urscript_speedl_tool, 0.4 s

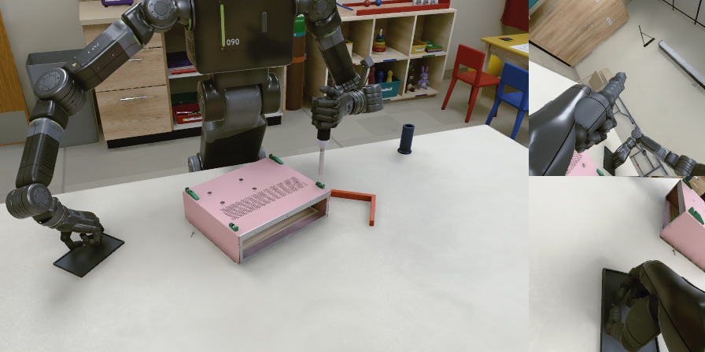R -457 787 945, -7 100 4, 78 3 62, 3, tips 17 34 106, 18 60 108, 7 43 74, -10 40 66, -22 39 59. L 92 448 1084, -100 -6 -3, -3 7 100, 0, tips 65 -95 80, 22 -38 73, 5 -31 65, -11 -30 65, -29 -45 76. Base. Camera 792, 0 52 85, 100 0 0

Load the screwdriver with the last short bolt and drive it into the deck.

speedl(in_tool([0.000, 0.002, 0.014, -0.01, 0.00, 0.00]), a=5) # right
rq_move(248) # right
set_thumb([0.000, 0.000, 0.000]) # right
set_index([0.000, 0.000, 0.000]) # right
set_middle([0.000, 0.000, 0.000]) # right
set_ring([0.000, 0.000, 0.000]) # right
set_little([0.000, 0.000, 0.000]) # right
speedl(in_tool([0.000, 0.000, 0.000, 0.00, 0.00, 0.00]), a=5) # left
rq_move(255) # left
set_thumb([0.000, 0.000, 0.000]) # left
set_index([0.000, 0.000, 0.000]) # left
set_middle([0.000, 0.000, 0.000]) # left
set_ring([0.000, 0.000, 0.000]) # left
set_little([0.000, 0.000, 0.000]) # left
set_base([0.000, 0.000, 0.000])
